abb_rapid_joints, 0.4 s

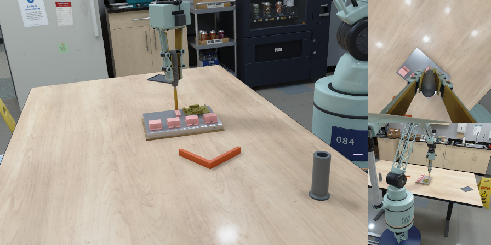R joints 69 24 117 1 39 -139, 259 -593 175, 2 0 -100, -93 36 -2, 31. Torso joints 5. Base. Camera 1488 57 550, -83 -42 -38, -43 90 -6
MoveAbsJ [69.2,23.9,116.9,1.3,39.3,-138.9], vmax, fine, tool0;
g_MoveTo 30.7;
Set_torso [5.4];
Set_base [0.0,0.0,0.0];

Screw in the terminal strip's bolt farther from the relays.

MoveAbsJ [69.2,24.3,117.1,1.3,39.0,-138.8], vmax, fine, tool0;
g_MoveTo 0.5;
Set_base [0.1,0.1,0.0];
